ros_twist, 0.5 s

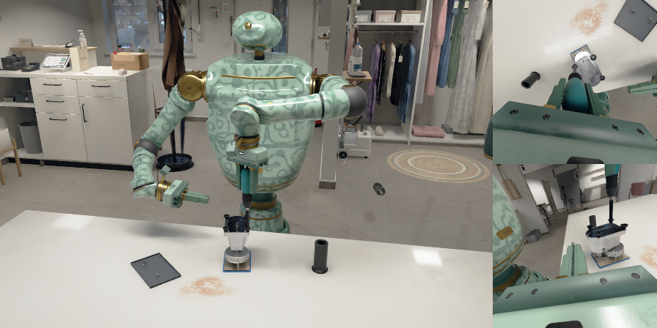R 359 -126 151, 0 99 -13, 100 0 0, 2. L 482 36 259, 0 0 -100, -50 -87 0, 34. Base. Camera 1554 244 735, -92 -18 -35, -19 98 0

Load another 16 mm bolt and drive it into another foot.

right_twist: {linear: {x: 0.000, y: 0.020, z: -0.001}, angular: {x: 0.01, y: 0.00, z: 0.00}}
right_gripper: {position: 0.000}
left_twist: {linear: {x: 0.000, y: 0.000, z: 0.000}, angular: {x: 0.00, y: 0.00, z: 0.00}}
left_gripper: {position: 0.024}
cmd_vel: {linear: {x: 0.000, y: 0.000}, angular: {z: 0.000}}
